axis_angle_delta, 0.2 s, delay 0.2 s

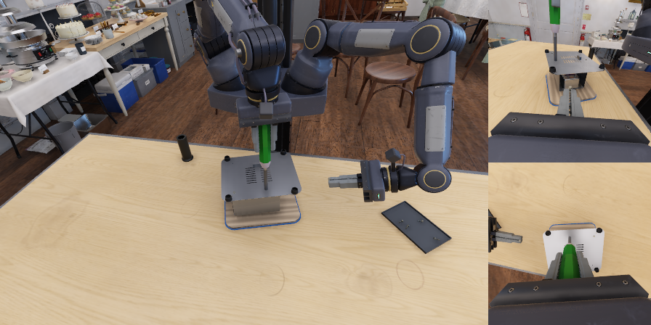R 533 92 284, 0 0 -100, 36 -93 0, 27. L 476 269 131, 0 -96 -27, -100 0 0, 2. Camera 1000 199 657, -71 -25 -66, -26 96 -8

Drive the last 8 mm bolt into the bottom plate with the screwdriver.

right position: 0.0 0.0 0.4; rotation: -0.58 -0.72 -0.37 0.1; gripper: 0.0
left position: 0.0 0.0 0.0; gripper: 0.0
